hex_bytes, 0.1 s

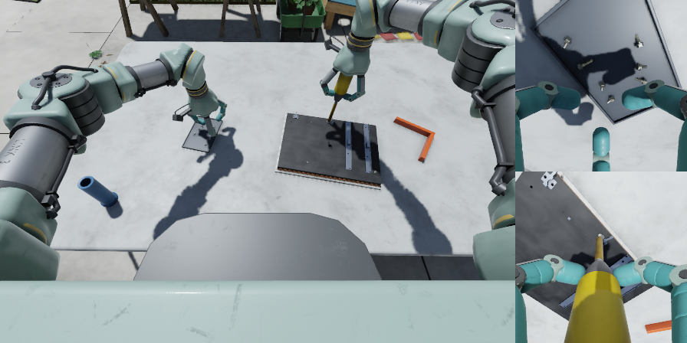R 251 466 556, 1 100 -1, 99 -1 12, 28, tips 0 -25 132, 18 10 132, -18 11 132. L -156 575 531, 8 99 7, -96 6 28, 43, tips 0 30 133, 26 -15 133, -26 -15 133. Base. Head 0 59. Camera 1368, 0 86 52, 100 0 0

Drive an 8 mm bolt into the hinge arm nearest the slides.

800800800800800800E88800800800800800800800800800800800800800800800B15800800800800800800800800800800800800800800
